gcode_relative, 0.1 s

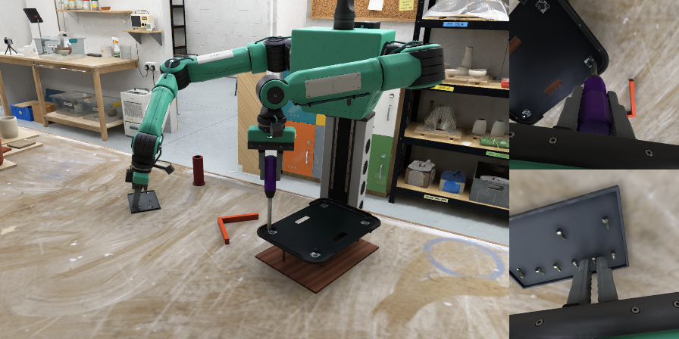R 677 -460 17, 19 -17 -97, 68 73 0, 8. L 702 64 247, 0 0 -100, 42 -91 0, 29. Base. Camera 1539 510 650, -80 -47 -38, -51 86 1

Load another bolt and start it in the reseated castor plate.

T1 G91 G1 X0.1 Y0.4 Z-0.1 A0.0 B0.0 C0.0 S8.1
T2 G91 G1 X-0.7 Y-0.9 Z-0.4 A0.0 B0.0 C0.0 S18.7
